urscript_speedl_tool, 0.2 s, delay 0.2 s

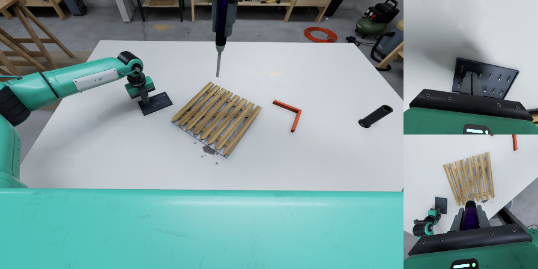R 54 212 454, 0 100 -1, 76 -1 -65, 30. L -265 578 530, 0 100 0, 85 0 52, 2. Base. Camera 594, 0 86 52, 100 0 0

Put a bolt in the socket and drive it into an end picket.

speedl(in_tool([0.000, 0.000, 0.000, 0.00, 0.00, 0.00]), a=5) # right
rq_move(255) # right
speedl(in_tool([0.000, -0.001, -0.015, 0.00, 0.00, 0.00]), a=5) # left
rq_move(255) # left
set_base([0.000, 0.000, 0.00])
